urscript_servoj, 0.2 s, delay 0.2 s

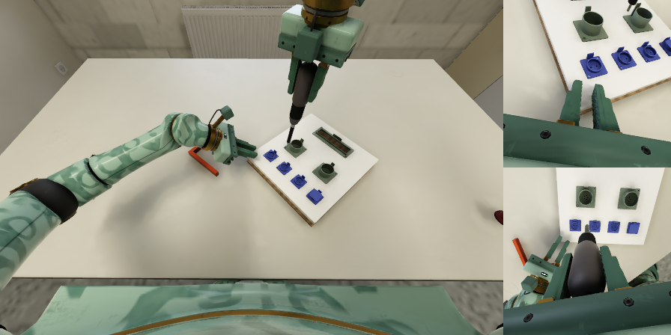R joints 127 27 -101 96 -102 107 -112, 499 -102 278, 0 0 -100, -57 -82 -1, 34. L joints 57 33 -63 98 -111 54 -52, 512 -2 58, 12 -80 -59, -99 -16 0, 15. Torso joints 247. Base. Head 0 58. Camera 175 0 506, 53 0 -85, 0 -100 0
servoj([2.2094, 0.4710, -1.7554, 1.6809, -1.7821, 1.8706, -1.9571]) # right
rq_move(176) # right
servoj([0.9977, 0.5677, -1.0993, 1.7051, -1.9377, 0.9511, -0.8999]) # left
rq_move(220) # left
set_torso([0.247])
set_base([0.000, 0.000, 0.0000])
set_head([0.0002, 1.0129])

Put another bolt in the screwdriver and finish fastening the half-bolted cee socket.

servoj([2.1551, 0.5869, -1.8344, 1.6358, -1.8286, 1.8112, -2.1009]) # right
rq_move(255) # right
servoj([0.9730, 0.5592, -1.1058, 1.6865, -1.9535, 0.9190, -0.9019]) # left
set_base([0.000, 0.000, -0.0001])
